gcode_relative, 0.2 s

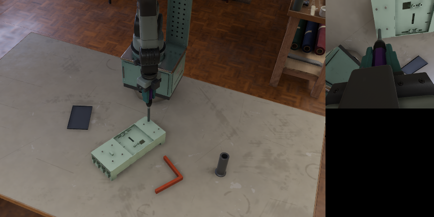R 273 91 222, -1 0 -100, 93 -36 -1, 27. Camera 1345 531 1347, -66 -23 -72, -37 93 4

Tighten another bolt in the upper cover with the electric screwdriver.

G91 G1 X-0.6 Y0.0 Z1.1 A0.0 B0.0 C0.0 S0.0
